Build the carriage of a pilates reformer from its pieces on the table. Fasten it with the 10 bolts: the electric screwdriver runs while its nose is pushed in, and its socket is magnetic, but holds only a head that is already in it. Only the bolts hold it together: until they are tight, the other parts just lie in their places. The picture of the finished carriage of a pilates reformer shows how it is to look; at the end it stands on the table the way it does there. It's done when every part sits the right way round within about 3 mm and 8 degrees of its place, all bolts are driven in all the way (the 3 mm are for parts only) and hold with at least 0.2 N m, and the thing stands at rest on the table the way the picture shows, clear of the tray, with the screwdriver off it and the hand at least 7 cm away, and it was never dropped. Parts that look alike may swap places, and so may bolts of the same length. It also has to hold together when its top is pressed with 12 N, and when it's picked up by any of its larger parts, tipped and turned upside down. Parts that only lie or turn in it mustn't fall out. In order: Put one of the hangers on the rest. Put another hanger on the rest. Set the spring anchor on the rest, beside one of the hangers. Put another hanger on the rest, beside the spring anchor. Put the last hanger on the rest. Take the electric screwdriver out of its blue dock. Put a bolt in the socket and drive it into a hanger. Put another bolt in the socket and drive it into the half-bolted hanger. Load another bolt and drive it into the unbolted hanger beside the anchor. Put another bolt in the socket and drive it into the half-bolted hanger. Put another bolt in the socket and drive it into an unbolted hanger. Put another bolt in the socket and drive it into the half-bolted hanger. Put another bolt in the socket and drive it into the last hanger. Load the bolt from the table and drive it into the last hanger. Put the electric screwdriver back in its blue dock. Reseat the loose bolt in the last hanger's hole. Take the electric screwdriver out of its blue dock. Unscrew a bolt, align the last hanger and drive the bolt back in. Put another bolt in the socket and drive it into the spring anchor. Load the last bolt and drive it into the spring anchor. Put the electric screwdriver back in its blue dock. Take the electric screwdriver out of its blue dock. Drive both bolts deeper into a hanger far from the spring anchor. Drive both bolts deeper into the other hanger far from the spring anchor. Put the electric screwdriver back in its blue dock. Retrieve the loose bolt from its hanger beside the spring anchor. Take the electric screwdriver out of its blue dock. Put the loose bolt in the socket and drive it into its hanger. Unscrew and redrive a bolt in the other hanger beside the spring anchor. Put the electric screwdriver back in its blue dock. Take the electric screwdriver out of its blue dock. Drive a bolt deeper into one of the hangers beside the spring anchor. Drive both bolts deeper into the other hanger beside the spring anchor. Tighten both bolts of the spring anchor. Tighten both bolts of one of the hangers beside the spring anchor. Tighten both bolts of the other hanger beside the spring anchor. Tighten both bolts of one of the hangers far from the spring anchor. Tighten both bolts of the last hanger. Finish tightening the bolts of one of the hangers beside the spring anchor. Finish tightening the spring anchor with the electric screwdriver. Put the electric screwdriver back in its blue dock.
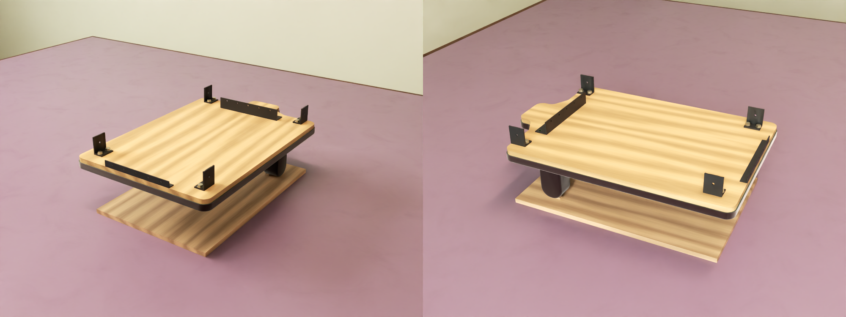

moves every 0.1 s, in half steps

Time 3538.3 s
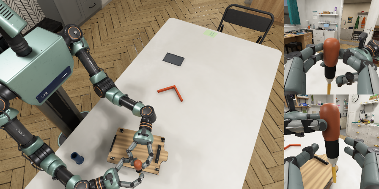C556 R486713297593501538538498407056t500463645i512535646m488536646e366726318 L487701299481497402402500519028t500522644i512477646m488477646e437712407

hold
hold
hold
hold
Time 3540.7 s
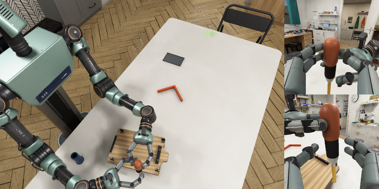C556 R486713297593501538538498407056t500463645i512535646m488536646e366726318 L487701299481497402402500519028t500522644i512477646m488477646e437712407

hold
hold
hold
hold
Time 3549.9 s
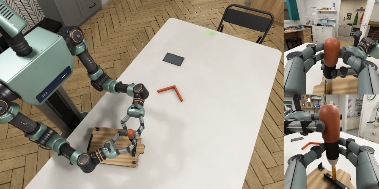C556 R477720335586499550550500414022t500481645i512519647m488520647e359736345 L478708337481501402402499519028t500522644i512478646m488477646e423732433

hold
hold
hold
hold
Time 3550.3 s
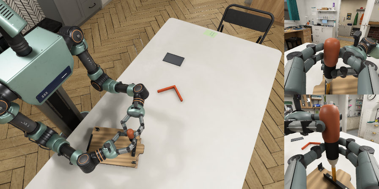C556 R477720335586499550550500414022t500481645i512519647m488520647e359736345 L478708337481501402402499519028t500522644i512478646m488477646e423732433

hold
hold
hold
hold
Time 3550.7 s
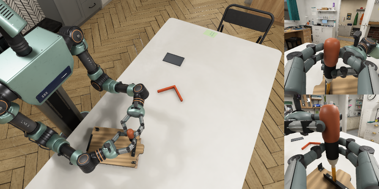C556 R477720335586499550550500414022t500481645i512519647m488520647e359736345 L478708337481501402402499519028t500522644i512478646m488477646e423732433

hold
hold
hold
hold
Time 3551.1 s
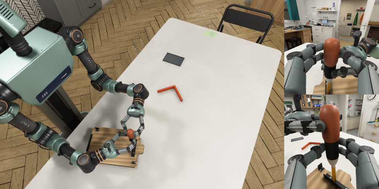C556 R477720335586499550550500414022t500481645i512519647m488520647e359736345 L478708337481501402402499519028t500522644i512478646m488477646e423732433

hold
hold
hold
hold
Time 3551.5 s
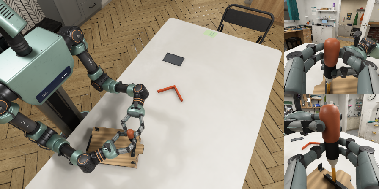C556 R477720335586499550550500414022t500481645i512519647m488520647e359736345 L478708337481501402402499519028t500522644i512478646m488477646e423732433

hold
hold
hold
hold
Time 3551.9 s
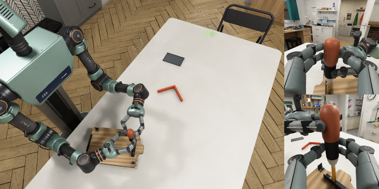C556 R477720335586499550550500414022t500481645i512519647m488520647e359736345 L478708337481501402402499519028t500522644i512478646m488477646e423732433

hold
hold
hold
hold
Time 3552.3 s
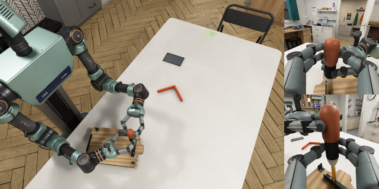C556 R477720335586499550550500414022t500481645i512519647m488520647e359736345 L478708337481501402402499519028t500522644i512478646m488477646e423732433

hold
Rt500530485
hold
hold
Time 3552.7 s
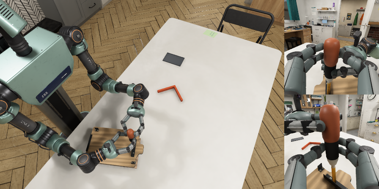C556 R477720335586499550550500414022t500481645i512519647m488519647e359736345 L478708337481501402402499519028t500522644i512478646m488477646e423732433

Li500525490
hold
hold
hold
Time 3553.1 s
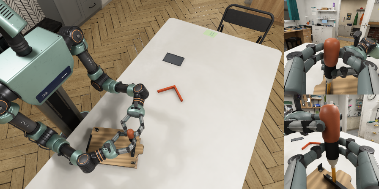C556 R477720335586499550550500414022t500481645i512519647m488519647e359736345 L478708337481501402402499519028t500522644i512478646m488477646e423732433

hold
hold
hold
hold
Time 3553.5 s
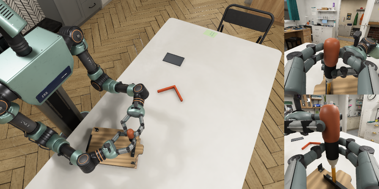C556 R477720335586499550550500414022t500481645i512519647m488519647e359736345 L478708337481501402402499519028t500522644i512478646m488477646e423732433

hold
Lt500469484
hold
Rm500470485
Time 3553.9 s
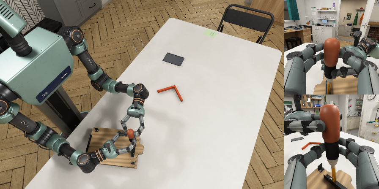C556 R477720335586499550550500414022t500481645i512519647m488519647e359736345 L478708337481501402402499519028t500522644i512478646m488477646e423732433

hold
hold
hold
hold
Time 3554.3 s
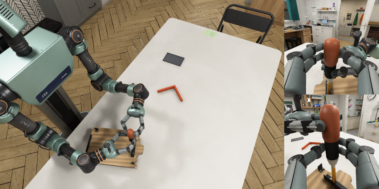C556 R477720335586499550551500414022t500481645i512519647m488519647e359736345 L478708337481501402402499519028t500522644i512478646m488477646e423732433

hold
hold
hold
Lt500468484
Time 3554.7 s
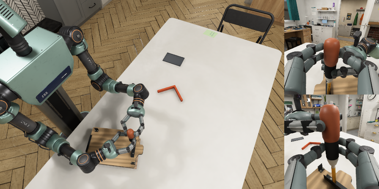C556 R477720335586499551551500414022t500481645i512519647m488519647e359736345 L478708337481501402402499519028t500522644i512478646m488477646e423732433

hold
hold
hold
hold
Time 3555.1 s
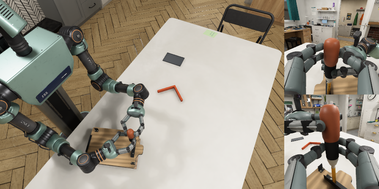C556 R477720335586499551551500414022t500481645i512519647m488519647e359736345 L478708337481501402402499519028t500522644i512478646m488477646e423732433

hold
Ri500471487
hold
hold
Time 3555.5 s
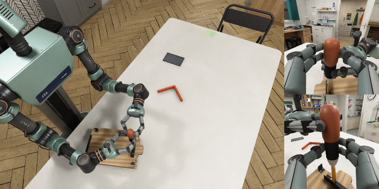C556 R477720335586499551551500414022t500481645i512519647m488519647e359736345 L478708337481501402402499519028t500522644i512478646m488477646e423732433

hold
Lt500469484
hold
hold
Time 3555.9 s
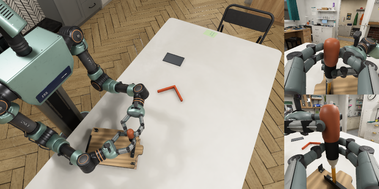C556 R477720335586499551551500414022t500481645i512519647m488519647e359736345 L478708337481501402402499519028t500522644i512478646m488477646e423732433

hold
hold
hold
hold
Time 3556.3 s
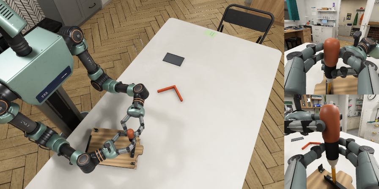C556 R477720335586499551551500414022t500481645i512519647m488519647e359736345 L478708337481501402402499519028t500522644i512478646m488477646e423732433

hold
hold
hold
hold
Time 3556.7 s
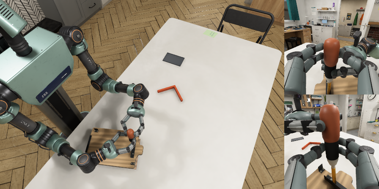C556 R477720335586499551551500414022t500481645i512519647m488519647e359736345 L478708337481501402402499519028t500522644i512478646m488477646e423732433

hold
hold
hold
hold
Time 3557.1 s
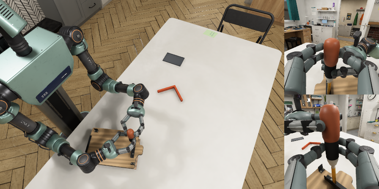C556 R477720335586499551551500414022t500481645i512519647m488519647e359736345 L478708337481501402402499519028t500522644i512478646m488477646e423732433

hold
hold
hold
Rt500529485
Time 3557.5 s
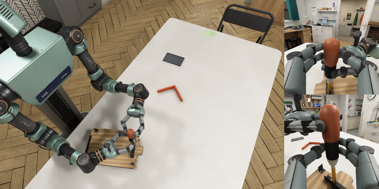C556 R477720335586499551551500414022t500481645i512519647m488519647e359736345 L478708337481501402402499519028t500522644i512478646m488477646e423732433

hold
hold
hold
hold
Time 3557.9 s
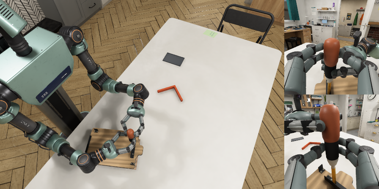C556 R477720335586499551551500414022t500481645i512519647m488519647e359736345 L478708337481501402402499519028t500522644i512478646m488477646e423732433

L501496502
R498498501 L504496502
R503494500 L507494500
R506488501 L510488500
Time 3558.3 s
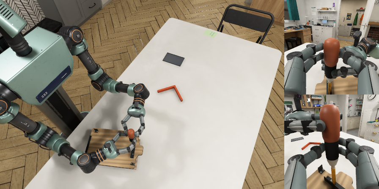C556 R477720335586499551551500414021t500481645i512519647m488519646e359735345 L479708337481501402402499519028t500522644i512478646m488477646e424732433

R504480499500500500500t500517494i500483494m500483494 L507478500
R503472500t500502500i500498500m500498500 L504470502
R497470500t500499500i500501500m500501500 L501466502
R496474501t500498500i500502500m500502500 L501470502
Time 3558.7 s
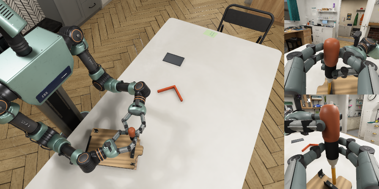C556 R478715335586499551551500414026t500479645i512521648m488521647e361735344 L480703337481501402402499519028t500522644i512478646m488477646e426731432

R496482501t500497499i500503499m500503499 L501480502
R498490501t500493500i500507499m500506499 L500488500
Rt500488500i500513499m500512499
Rt500491501i500511500
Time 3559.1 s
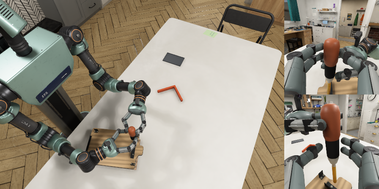C556 R478713335586500551551500414043t500470645i512530647m488530646e362735344 L480701337481501402402499519028t500522644i512478646m488477646e427730431

Rt500494500i500506500m500506500
Ri500501500
Rt500499500
hold
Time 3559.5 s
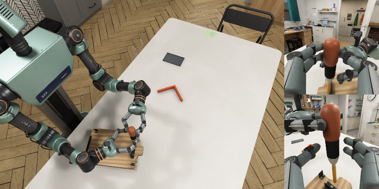C556 R478713335586500551551500414050t500466645i512534647m488533646e362735344 L480701337481501402402499519028t500522644i512478646m488477646e427730431

hold
hold
hold
hold
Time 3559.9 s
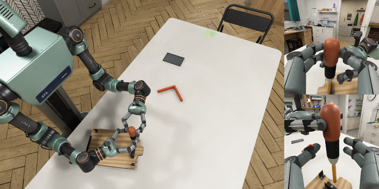C556 R478713335586500551551500414051t500466645i512534647m488533646e362735344 L480701337481501402402499519028t500522644i512478646m488477646e427730431

hold
hold
hold
hold
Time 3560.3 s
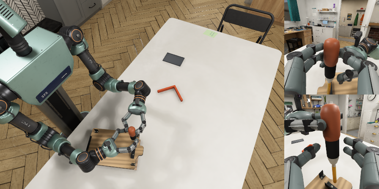C556 R478713335586500551551500414051t500466645i512534647m488533646e362735344 L480701337481501402402499519028t500522644i512478646m488477646e427730431

R497498500500498500500t500497500i500502500m500503500
R498496494500492500500 L498494494500502500500
R499492481499484498500m500502500 L497492482500504500500
R499490461499474498500 L495490464498508501500
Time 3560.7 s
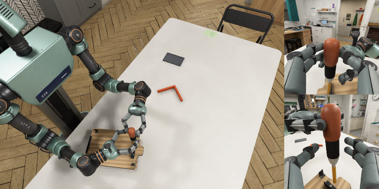C556 R478713332582499557557500418055t500464645i512535647m488536646e363734340 L480700334479501402402499521028t500522644i512478646m488477646e428729430

R496494441497468500500i500501500 L495490446500512503500
R493496423498468501500 L493492430500516503500
R491498420498472501500 L493496426500518503500
R490500433498480501500 L492502436500516503500
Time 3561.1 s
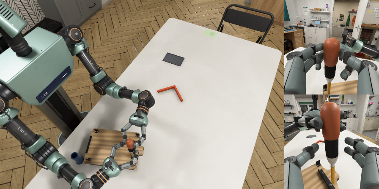C556 R477713317568500573573499432055t500463645i512536647m488536646e370725320 L479700320468500405405497532027t500522644i512478646m488477646e432723419

R493504453498490501500 L494504455500510500500
R495504474 L495504474500506500500
R497504490 L497504490
hold
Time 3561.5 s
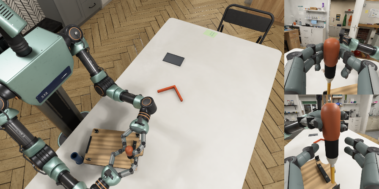C556 R476714312566501575575499434055t500463645i512536647m488536646e372721313 L478702314464500407407496536027t500522644i512478646m488477646e435718414

R498500501
hold
L497498502
hold
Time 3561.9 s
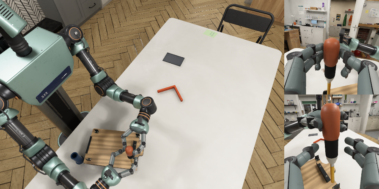C556 R476714312566501575575499434055t500463645i512536647m488536646e372721313 L478702314464500407407496535027t500522644i512478646m488477646e435718414

hold
hold
hold
hold
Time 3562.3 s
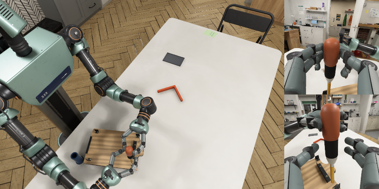C556 R476714312566501575575499434055t500463645i512536647m488536646e372721313 L478702314465500407407496535027t500522644i512478646m488477646e435718414

hold
hold
hold
hold
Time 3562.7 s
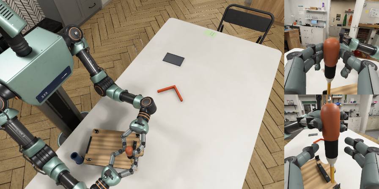C556 R476714312566501575575499434055t500463645i512536647m488536646e372721313 L478702314465500407407496535027t500522644i512478646m488477646e435718414

Li500526489
hold
hold
hold
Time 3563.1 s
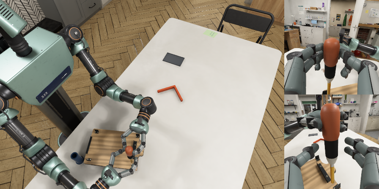C556 R476714312566501575575499434055t500463645i512536647m488536646e372721313 L478702314465500407407496535027t500522644i512478646m488477646e435718414

hold
hold
hold
hold
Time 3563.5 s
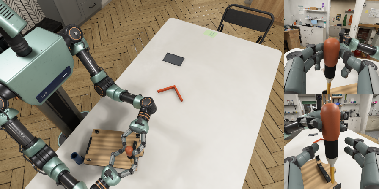C556 R476714312566501575575499434055t500463645i512536647m488536646e372721313 L478702314465500407407496535027t500522644i512478646m488477646e435718414

hold
hold
hold
hold
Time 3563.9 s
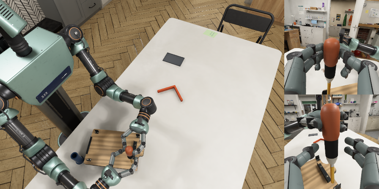C556 R476714312566501575575499434055t500463645i512536647m488536646e372721313 L478702314465500407407496535027t500522644i512478646m488477646e435718414

hold
hold
hold
hold
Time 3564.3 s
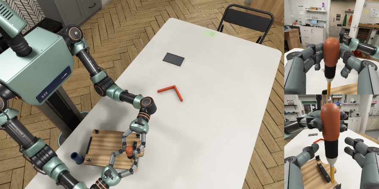C556 R476714312566501575575499434055t500463645i512536647m488536646e372721313 L478702314465500407407496535027t500522644i512478646m488477646e435718414

hold
hold
hold
hold
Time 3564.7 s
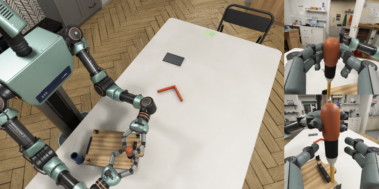C556 R476714312566501575575499434055t500463645i512536647m488536646e372721313 L478702314465500407407496535027t500522644i512478646m488477646e435718414

hold
hold
hold
hold
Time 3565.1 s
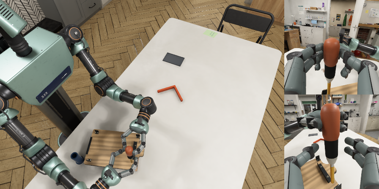C556 R476714312566501575575499434055t500463645i512536647m488536646e372721313 L478702314465500407407496535027t500522644i512478646m488477646e435718414

hold
hold
hold
hold
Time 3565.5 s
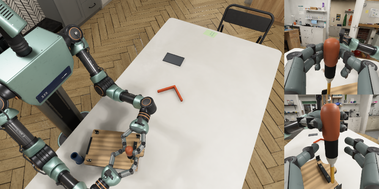C556 R476714312566501575575499434055t500463645i512536647m488536646e372721313 L478702314465500407407496535027t500522644i512478646m488477646e435718414

hold
hold
hold
hold
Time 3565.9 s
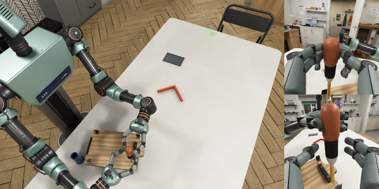C556 R476714312566501575575499434055t500463645i512536647m488536646e372721313 L478702314465500407407496535027t500522644i512478646m488477646e435718414

Lt500469485
hold
hold
Rt500502500i500497500m500498500
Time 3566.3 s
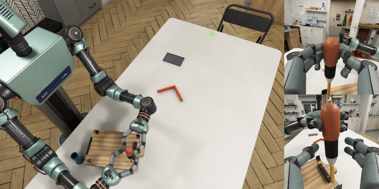C556 R476714312566501575575499434055t500463645i512536647m488536646e372721313 L478702314465500407407496535027t500522644i512478646m488477646e435718414

R499498498t500505500i500495500m500495500 L500496497
R500500493500500503500i500495500 L501498492
R500506490t500502500i500498500m500499500 L502506489
R500514493500500503500t500510498i500492499m500493499 L501516492
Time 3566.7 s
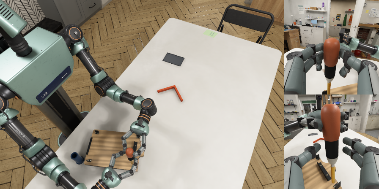C556 R476715310566502575575500434047t500468645i512531647m488532646e373720312 L479703312464500407407496536027t500522644i512478646m488477646e435717413

R498518497t500519495i500485497m500485497 L500516497
R497516500t500530489i500476493m500476493 L498514501
R497510502t500530486i500474491m500474491
Rt500527487i500475491m500476492 L498502504
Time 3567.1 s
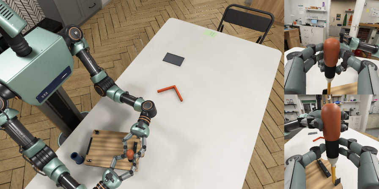C556 R476719309566502575575501434023t500481642i512521645m488521645e373720312 L479706312464500407407496535027t500522644i512478646m488477646e435717413

hold
Rt500527487
hold
hold
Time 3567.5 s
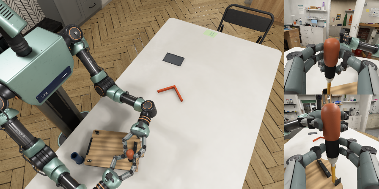C556 R476719309566502575575501434023t500481643i512521646m488521645e373720312 L479706312465500406407496535027t500522644i512478646m488477646e435717413

Rm500477491
hold
hold
hold
